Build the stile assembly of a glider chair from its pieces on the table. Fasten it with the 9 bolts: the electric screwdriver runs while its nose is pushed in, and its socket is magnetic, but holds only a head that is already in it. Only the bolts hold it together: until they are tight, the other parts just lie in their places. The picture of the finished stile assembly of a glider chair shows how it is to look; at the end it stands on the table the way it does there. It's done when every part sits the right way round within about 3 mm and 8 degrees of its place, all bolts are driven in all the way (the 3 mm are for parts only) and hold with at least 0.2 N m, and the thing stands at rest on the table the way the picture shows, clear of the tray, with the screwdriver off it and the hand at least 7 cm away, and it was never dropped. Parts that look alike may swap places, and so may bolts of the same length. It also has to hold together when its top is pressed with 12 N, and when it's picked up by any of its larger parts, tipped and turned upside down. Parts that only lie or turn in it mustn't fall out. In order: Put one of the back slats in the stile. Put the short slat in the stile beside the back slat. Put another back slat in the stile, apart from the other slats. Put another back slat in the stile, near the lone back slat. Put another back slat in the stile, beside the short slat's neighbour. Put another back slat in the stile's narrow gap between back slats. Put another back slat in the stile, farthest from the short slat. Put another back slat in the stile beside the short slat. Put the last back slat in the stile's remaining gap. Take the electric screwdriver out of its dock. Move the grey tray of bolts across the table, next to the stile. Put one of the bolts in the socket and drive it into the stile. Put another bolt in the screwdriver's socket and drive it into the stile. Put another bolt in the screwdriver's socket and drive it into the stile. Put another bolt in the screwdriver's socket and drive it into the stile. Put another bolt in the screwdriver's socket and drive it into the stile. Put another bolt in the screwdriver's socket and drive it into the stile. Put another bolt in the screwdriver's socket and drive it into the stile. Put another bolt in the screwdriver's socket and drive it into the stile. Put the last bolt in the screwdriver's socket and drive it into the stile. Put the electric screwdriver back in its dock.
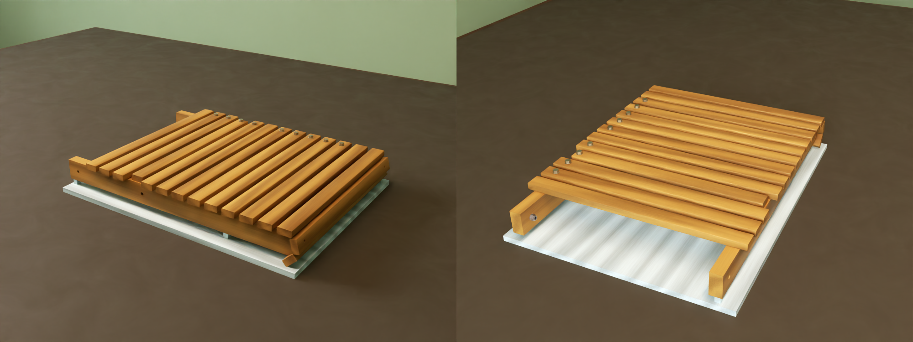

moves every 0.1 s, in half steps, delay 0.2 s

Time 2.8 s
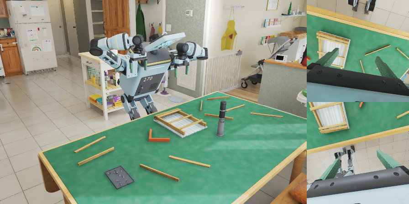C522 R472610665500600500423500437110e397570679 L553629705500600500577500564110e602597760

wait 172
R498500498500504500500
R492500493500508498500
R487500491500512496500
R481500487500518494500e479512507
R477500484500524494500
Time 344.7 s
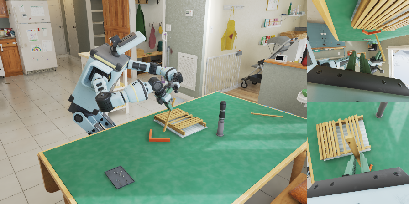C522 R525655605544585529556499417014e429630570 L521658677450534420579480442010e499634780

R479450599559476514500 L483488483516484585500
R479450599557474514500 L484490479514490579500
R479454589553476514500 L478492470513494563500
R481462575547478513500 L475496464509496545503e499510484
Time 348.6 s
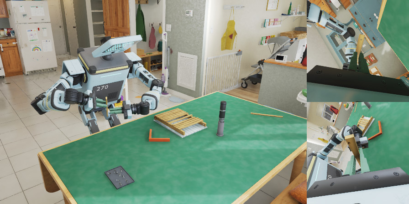C522 R428636575571544555518565426014e329640585 L429654591403500477518564425006e504644677

hold
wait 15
L498500500
L496500500
L494500500
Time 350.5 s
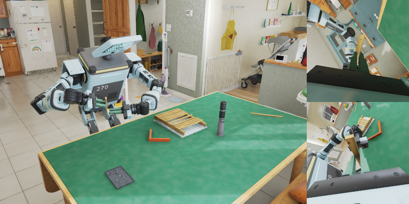C522 R428636575571544555518565426014e329640584 L430654591403500477518564425006e504644677

L494500498
L496498498
L496498500
L494500500
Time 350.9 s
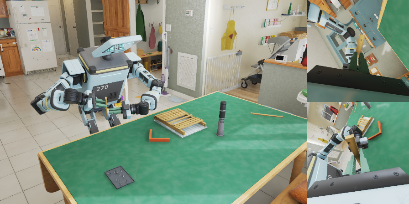C522 R428636575571544555518565426014e329640584 L428654591403500477518564425006e504644677

L494500500
L494500500
L496500500
L496500500
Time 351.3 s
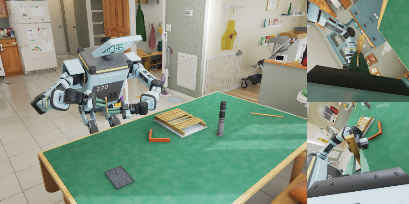C522 R428636575571544555518565426014e329640584 L427654591403500477518564425006e504644676

hold
L498500500
L498500500
L498500500
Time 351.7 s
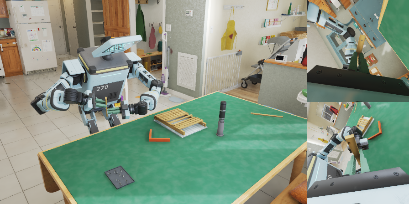C522 R428636575571544555518565426014e329640584 L427654591403500477518564425006e503644676

L496500500
L496500498
L502500500
hold
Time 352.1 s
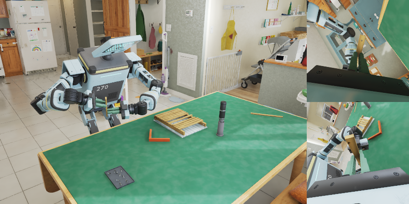C522 R428636575571544555518564426014e329640584 L426654590403500477518564425006e503644676

hold
hold
hold
hold
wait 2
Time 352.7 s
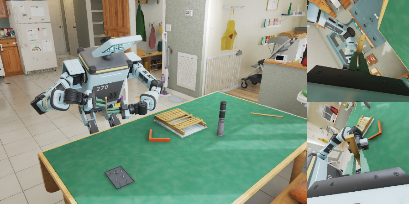C522 R428636575571544555518565426014e329640584 L426654591403500477518564425006e503644676

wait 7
L502500500500500500519
hold
hold
hold
hold
L496500500
